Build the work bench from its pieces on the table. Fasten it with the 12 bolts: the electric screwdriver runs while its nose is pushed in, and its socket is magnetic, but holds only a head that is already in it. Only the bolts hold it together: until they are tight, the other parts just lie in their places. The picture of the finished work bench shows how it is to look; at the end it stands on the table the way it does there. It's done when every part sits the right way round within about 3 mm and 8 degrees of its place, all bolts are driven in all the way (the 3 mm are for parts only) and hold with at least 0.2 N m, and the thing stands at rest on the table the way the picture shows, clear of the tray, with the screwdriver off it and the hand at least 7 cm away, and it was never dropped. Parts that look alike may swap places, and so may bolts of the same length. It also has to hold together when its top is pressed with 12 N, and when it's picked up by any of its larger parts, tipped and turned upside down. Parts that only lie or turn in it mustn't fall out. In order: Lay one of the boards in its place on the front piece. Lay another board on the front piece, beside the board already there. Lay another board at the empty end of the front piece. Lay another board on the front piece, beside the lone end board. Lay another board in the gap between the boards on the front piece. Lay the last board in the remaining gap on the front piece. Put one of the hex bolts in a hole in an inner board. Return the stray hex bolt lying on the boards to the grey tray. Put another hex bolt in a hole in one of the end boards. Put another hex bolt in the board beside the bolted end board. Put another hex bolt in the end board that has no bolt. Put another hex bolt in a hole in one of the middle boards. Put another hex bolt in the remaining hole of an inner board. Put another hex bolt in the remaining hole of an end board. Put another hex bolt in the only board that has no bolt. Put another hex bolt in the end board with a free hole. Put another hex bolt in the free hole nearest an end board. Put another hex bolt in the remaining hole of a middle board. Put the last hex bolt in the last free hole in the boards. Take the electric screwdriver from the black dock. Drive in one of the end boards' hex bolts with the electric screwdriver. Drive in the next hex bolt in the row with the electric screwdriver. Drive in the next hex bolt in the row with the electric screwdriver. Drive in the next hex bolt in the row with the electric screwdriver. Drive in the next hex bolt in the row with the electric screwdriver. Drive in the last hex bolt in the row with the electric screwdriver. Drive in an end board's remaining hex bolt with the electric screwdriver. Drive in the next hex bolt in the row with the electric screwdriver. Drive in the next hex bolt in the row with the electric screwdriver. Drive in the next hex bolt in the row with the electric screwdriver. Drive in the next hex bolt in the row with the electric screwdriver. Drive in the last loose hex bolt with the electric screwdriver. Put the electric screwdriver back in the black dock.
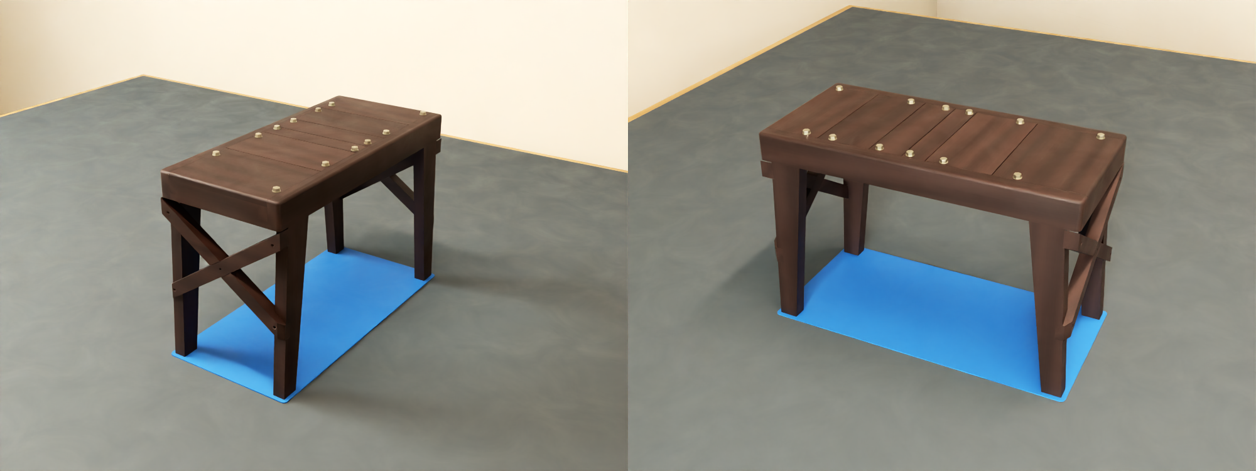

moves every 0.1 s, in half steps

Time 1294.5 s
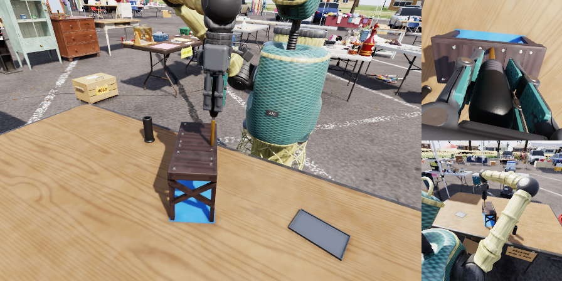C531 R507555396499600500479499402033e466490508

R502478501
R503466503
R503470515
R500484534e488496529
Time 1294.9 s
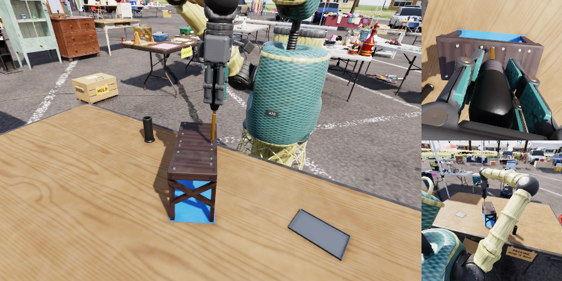C531 R508550397499600500479500402033e467489510

R499496538
R498504527
R501506511
hold
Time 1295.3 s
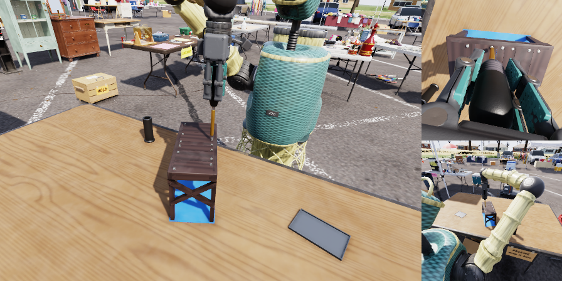C531 R507550403499600500479499402033e464489515

hold
hold
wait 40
R503500500
R504506501
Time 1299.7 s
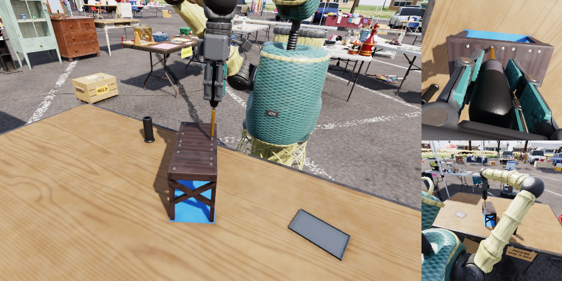C531 R507550403499600500479500402033e464489515

R504508501
R503508500
R502506501
R500504500
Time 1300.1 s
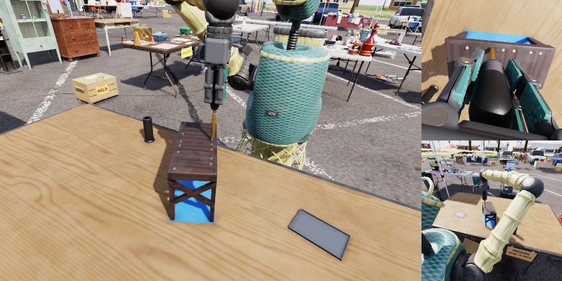C531 R508553403499600500479500402033e464489515

R500500500
R500502500
R500504500
R500508500
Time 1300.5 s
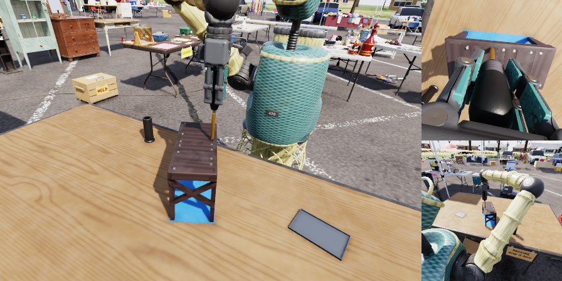C531 R508553403499600500479500402033e464489515

R500510500
R500510500
R500510500
R500510500e493508496
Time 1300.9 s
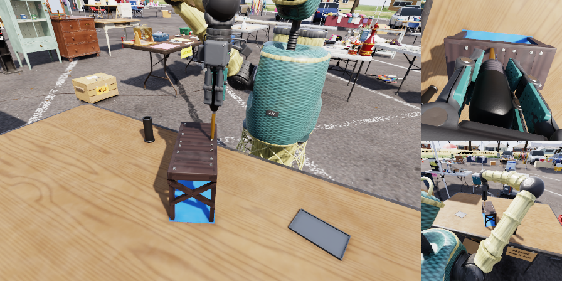C531 R508554403499600499479499402033e464489515

R502512501
hold
R500510500
hold
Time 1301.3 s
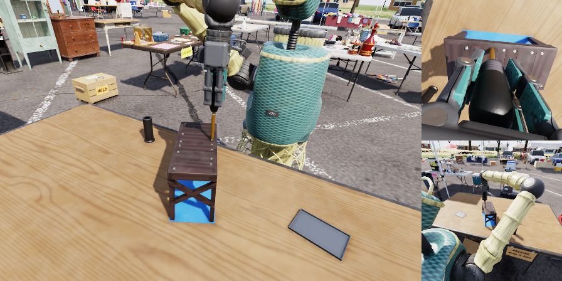C531 R508554403499600499479499402033e463490515

hold
hold
hold
hold
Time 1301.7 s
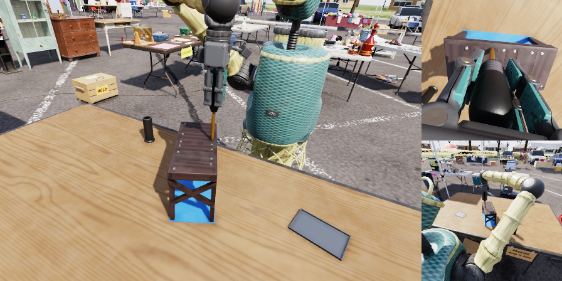C531 R508554403499600499479499402033e463490515

R501510498
hold
hold
hold
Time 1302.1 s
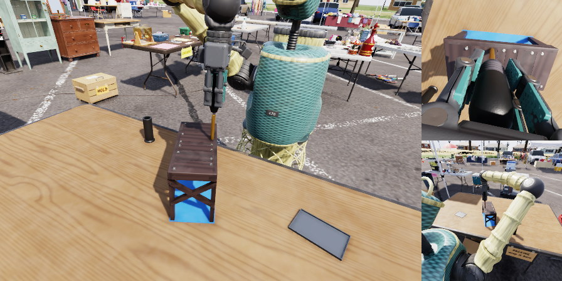C531 R508555403499600500479500402033e463490514

hold
hold
hold
hold
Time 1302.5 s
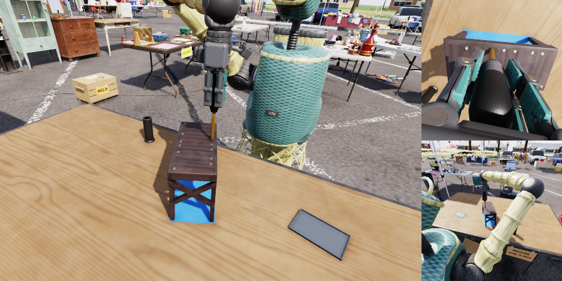C531 R508555403499600500479500402033e463490514

hold
hold
R502510501
hold
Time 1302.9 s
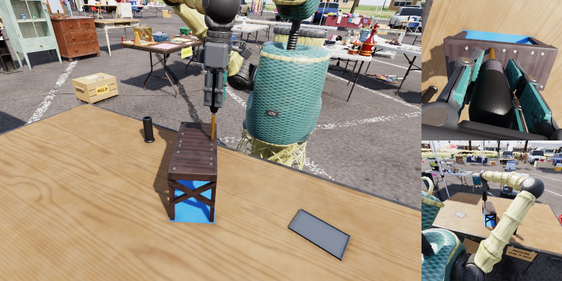C531 R508555403499600500479499402033e463490514

hold
hold
hold
R501508498
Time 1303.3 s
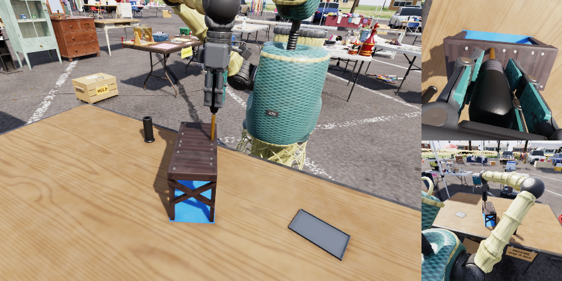C531 R508555403499600499479499402033e463490515

hold
hold
hold
hold
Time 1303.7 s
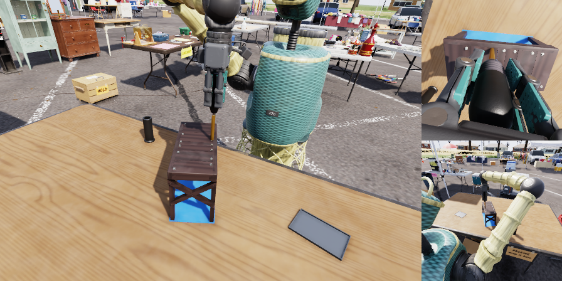C531 R508555403499600500479499402033e463490514

R501510498
hold
hold
R502508501
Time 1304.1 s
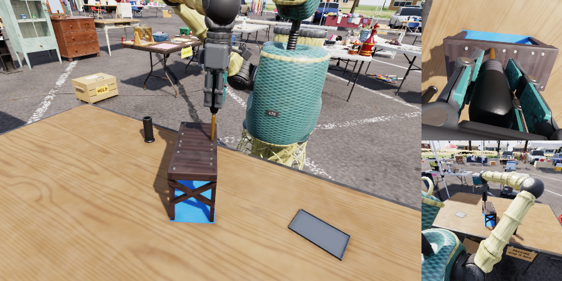C531 R508555403499600500479500402033e463490514

hold
R500508500
hold
R501510498
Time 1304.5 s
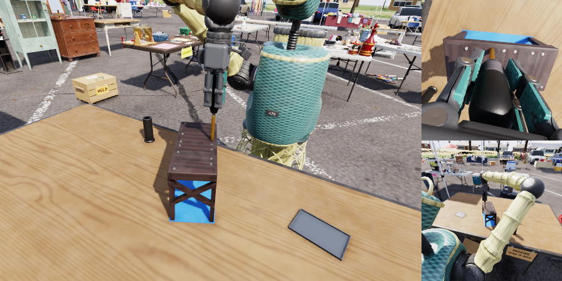C531 R508555403499600500479499402033e463490514

hold
hold
R500510500
hold
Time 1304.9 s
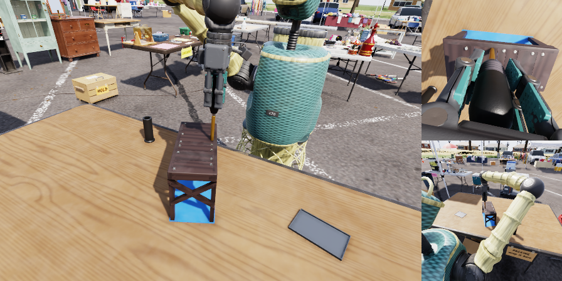C531 R508556403499600500479499402033e463490514

hold
hold
hold
hold
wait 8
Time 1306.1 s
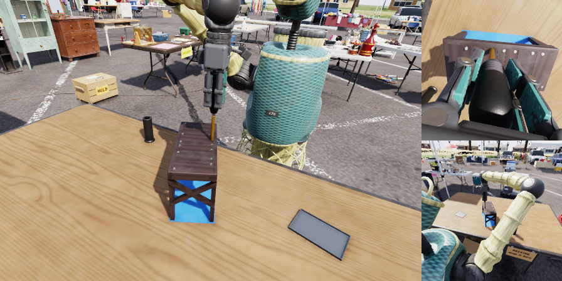C531 R508556403499600499479499402033e463490515

hold
hold
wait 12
R501508498
R501502498
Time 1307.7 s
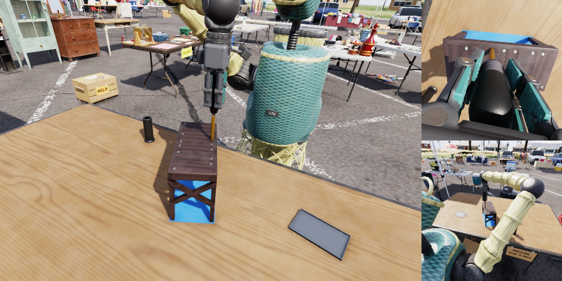C531 R508556403499600500479499402033e463490514

R501494498
R502488501
R502480501
R500468503e502496504
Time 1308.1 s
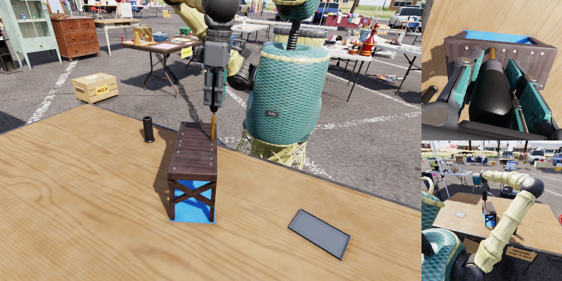C531 R508553403499600500479500402033e464489515

R501468514
R501480537
R499490557e482496550
R499494564
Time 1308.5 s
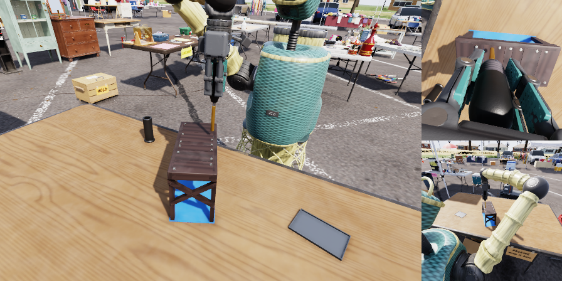C531 R508549410499600499479499402033e462488522

R498500553
R500506531
R503508515
hold
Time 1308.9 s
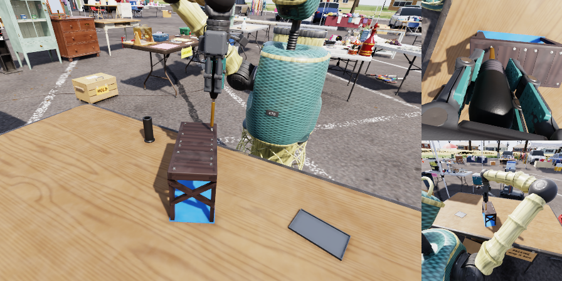C531 R507550418499600500479500402033e459488528

hold
hold
hold
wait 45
R500500500
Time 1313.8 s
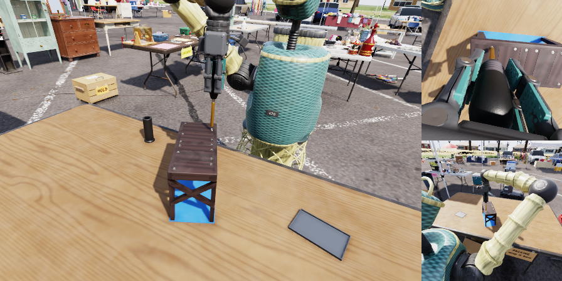C531 R507550418499600500479500402033e459488528

R500504500e494506498
R502508501
R503508500
R503506500
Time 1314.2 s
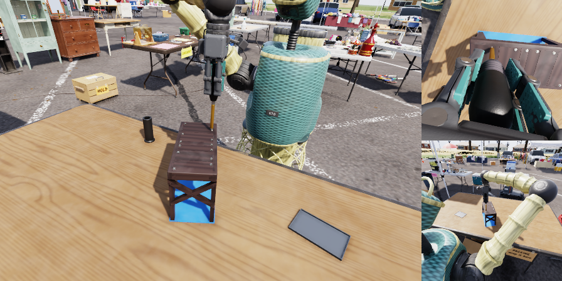C531 R507552418499600500479500402033e459489528

hold
R502502501
R504500501
hold
